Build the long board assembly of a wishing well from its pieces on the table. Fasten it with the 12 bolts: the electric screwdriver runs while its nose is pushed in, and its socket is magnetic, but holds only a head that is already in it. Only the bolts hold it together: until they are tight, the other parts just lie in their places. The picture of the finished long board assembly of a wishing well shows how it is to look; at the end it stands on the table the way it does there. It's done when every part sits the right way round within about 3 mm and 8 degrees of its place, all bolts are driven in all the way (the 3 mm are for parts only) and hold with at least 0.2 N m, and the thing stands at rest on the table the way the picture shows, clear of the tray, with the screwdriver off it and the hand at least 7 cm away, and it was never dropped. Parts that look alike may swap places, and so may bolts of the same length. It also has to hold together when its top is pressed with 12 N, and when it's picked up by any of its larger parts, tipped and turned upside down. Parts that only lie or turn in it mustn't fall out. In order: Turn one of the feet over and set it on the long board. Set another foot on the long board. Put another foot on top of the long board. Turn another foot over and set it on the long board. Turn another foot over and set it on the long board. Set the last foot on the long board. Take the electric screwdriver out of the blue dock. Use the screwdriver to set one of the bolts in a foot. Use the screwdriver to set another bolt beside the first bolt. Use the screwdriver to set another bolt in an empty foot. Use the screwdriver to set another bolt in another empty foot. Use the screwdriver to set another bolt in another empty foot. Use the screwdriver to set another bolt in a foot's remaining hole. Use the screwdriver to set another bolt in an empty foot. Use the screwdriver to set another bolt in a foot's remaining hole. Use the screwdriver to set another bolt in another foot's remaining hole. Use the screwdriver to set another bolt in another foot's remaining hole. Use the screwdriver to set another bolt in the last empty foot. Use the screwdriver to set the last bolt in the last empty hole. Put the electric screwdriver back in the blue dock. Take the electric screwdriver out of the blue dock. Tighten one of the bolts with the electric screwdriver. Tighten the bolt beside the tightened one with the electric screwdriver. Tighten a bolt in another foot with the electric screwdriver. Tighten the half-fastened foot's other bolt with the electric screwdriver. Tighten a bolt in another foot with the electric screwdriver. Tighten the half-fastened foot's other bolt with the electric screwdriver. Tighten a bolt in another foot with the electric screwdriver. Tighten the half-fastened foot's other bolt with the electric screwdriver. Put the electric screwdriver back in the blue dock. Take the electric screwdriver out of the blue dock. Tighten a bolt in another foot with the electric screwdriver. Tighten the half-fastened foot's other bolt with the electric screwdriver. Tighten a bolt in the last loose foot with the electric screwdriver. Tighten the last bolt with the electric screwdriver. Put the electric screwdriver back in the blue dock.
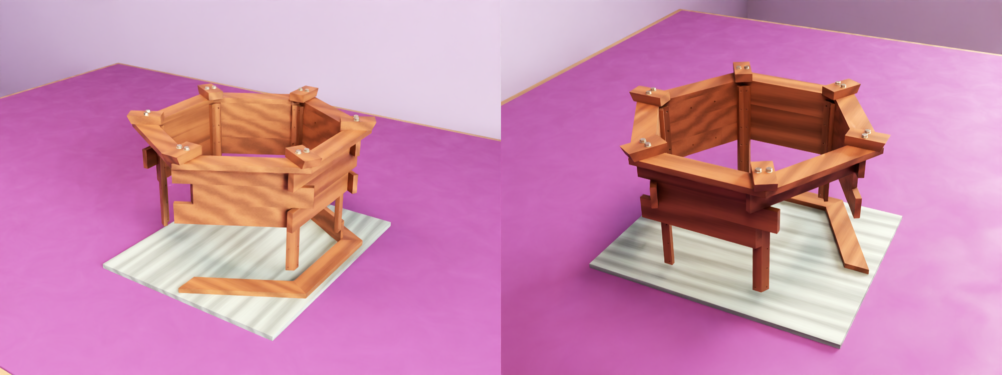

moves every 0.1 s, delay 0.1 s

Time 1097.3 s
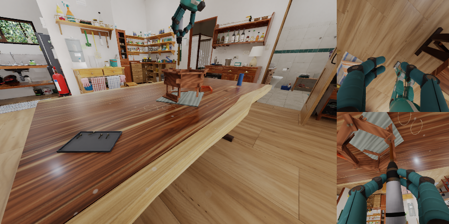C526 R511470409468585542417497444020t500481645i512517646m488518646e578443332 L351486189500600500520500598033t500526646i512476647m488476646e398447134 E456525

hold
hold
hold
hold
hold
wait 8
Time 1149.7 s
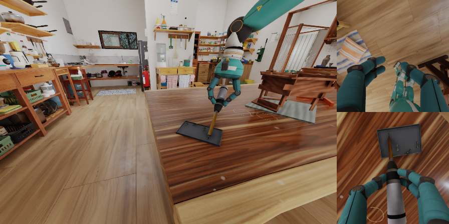C526 R547536351485597483416496554021t500480645i512517646m488519646e600437315 L351487189500600500520500598033t500526646i512476647m488476646e398448134 E456525

R502512508489497507500
R501511507491498505500
R500508505493499504500
R500504502
hold
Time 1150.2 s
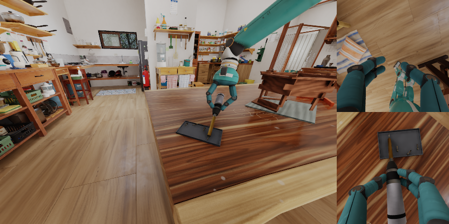C526 R548542354476591466414497551021t500480645i512517646m488519646e596447322 L351487189500600500520500598033t500526646i512476647m488476646e398448134 E456525

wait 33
Ri500482493
hold
hold
hold
hold
hold
hold
hold
R499500499
R499500498
R499499498t500525488
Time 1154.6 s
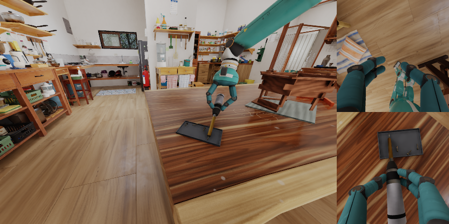C526 R547542354476591466414497551021t500480645i512517646m488519646e596447323 L351487189500600500520500598033t500526646i512476647m488476646e398448134 E456525

R499499498
hold
R499499498
R499499498m500477491
R499500498
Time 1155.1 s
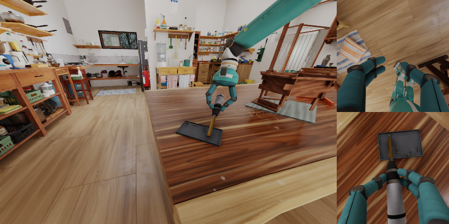C526 R547542353476591466414497551021t500480645i512517646m488519646e596447322 L351487189500600500520500598033t500526646i512476647m488476646e398448134 E456525

R499500499
R499499499
R499499498
R499499498
R499500498
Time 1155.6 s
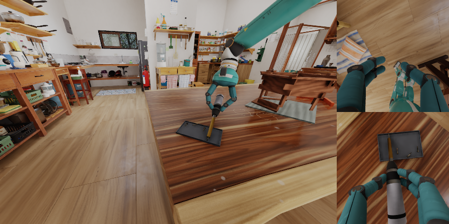C526 R546542352477591466414497551021t500480645i512517646m488519646e597447322 L351487189500600500520500598033t500526646i512476647m488476646e398448134 E456525

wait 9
Rm500477490
R499500498499500500500
R499501498
R500502499498500500500
R500503499496501499500
R499504499493503495500
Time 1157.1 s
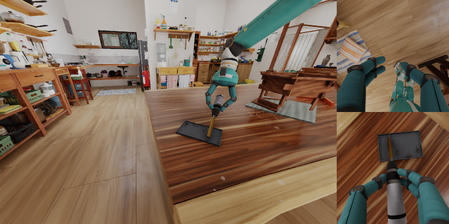C526 R546542352477591465414498552021t500481645i512517646m488519646e596447323 L351487189500600500520500598033t500526646i512476647m488476646e398448134 E456525

R499505499493503496500
R499504499498499503500
R500503498502496510500
R501503498504494514500
R500503498502496510500
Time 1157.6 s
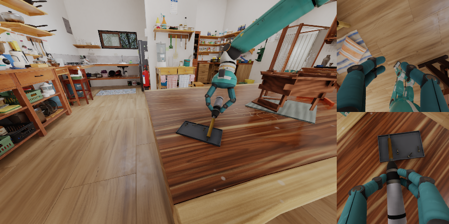C526 R546544353474588460414498552021t500481645i512517646m488519646e595450324 L351487189500600500520500598033t500526646i512476647m488476646e398448134 E456525

R499504499497500502500
R498505499494502496500
R498506499493502496500
R498505498495501498500
hold
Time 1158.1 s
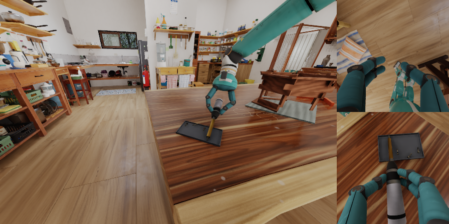C526 R547546353471585456414497551021t500481645i512517646m488519646e594453326 L351487189500600500520500598033t500526646i512476647m488476646e398448134 E456525

R499500499
R500499501499500500500
R500497502
R501496503
R502494505
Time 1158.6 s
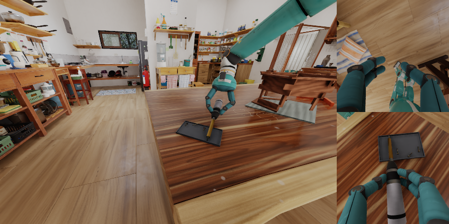C526 R547546354471584454414499552021t500481645i512517646m488519646e593454327 L351487189500600500520500598033t500526646i512476647m488476646e398448134 E456525

R502493508
R501492512
R500493516
R500494514
R499497507
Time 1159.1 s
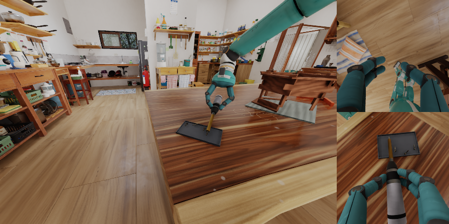C526 R548543359471584454414498552021t500481645i512517646m488519646e592456328 L351487189500600500520500598033t500526646i512476647m488476646e398448134 E456525

hold
hold
hold
hold
hold
hold
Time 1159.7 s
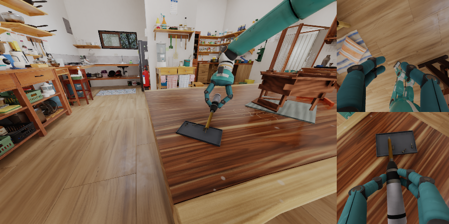C526 R547542361471584454414498552021t500481645i512517646m488519646e591456328 L351487189500600500520500598033t500526646i512476647m488476646e398448134 E456525

hold
hold
hold
hold
hold
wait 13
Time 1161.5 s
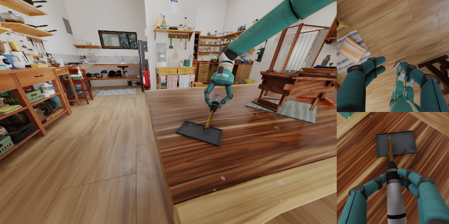C526 R547542361471584454414499552021t500481645i512517646m488519646e591456328 L351487189500600500520500598033t500526646i512476647m488476646e398448134 E456525

hold
hold
hold
hold
hold
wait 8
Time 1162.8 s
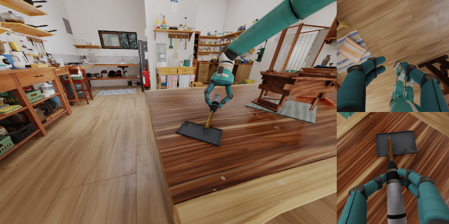C526 R547542361471584454414499552021t500481645i512517646m488519646e591456328 L351487189500600500520500598033t500526646i512476647m488476646e398448134 E456525

hold
hold
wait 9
Rt500525489
hold
hold
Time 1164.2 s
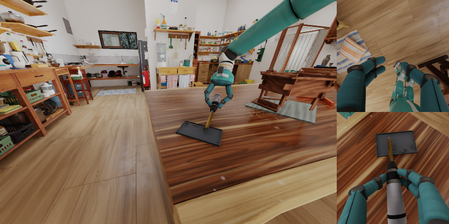C526 R547542361471584454414499552021t500481645i512517646m488519646e591456328 L351487189500600500520500598033t500526646i512476647m488476646e398448134 E456525

hold
hold
hold
hold
hold
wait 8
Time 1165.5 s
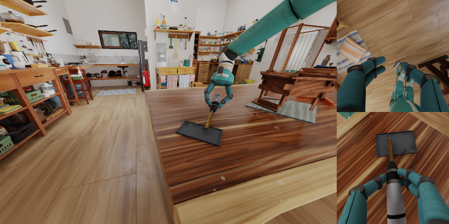C526 R547542361471584454414499552021t500480645i512517646m488519646e591456328 L351487189500600500520500598033t500526646i512476647m488476646e398448134 E456525

hold
hold
hold
hold
hold
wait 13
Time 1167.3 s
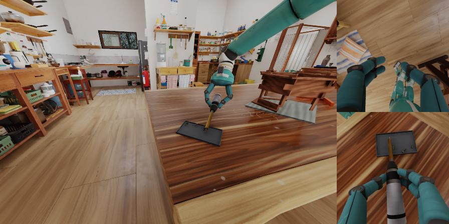C526 R547542361471584454414499552021t500480645i512517646m488519646e591456328 L351487189500600500520500598033t500526646i512476647m488476646e398448134 E456525

hold
hold
hold
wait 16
Rm500476489
hold
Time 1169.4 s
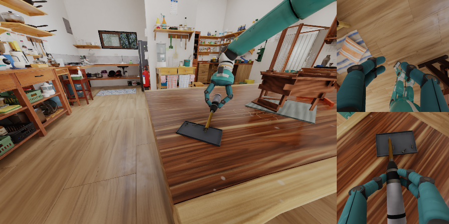C526 R547542361471584454414499552021t500480645i512517646m488519646e591456328 L351487189500600500520500598033t500526646i512476647m488476646e398448134 E456525

hold
Rm500477490
hold
Rt500525488
hold
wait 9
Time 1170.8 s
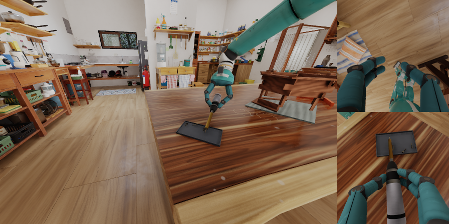C526 R547542361471584454414499552021t500480645i512517646m488518646e591456328 L351487189500600500520500598033t500526646i512476647m488476646e398448134 E456525

hold
hold
hold
hold
hold
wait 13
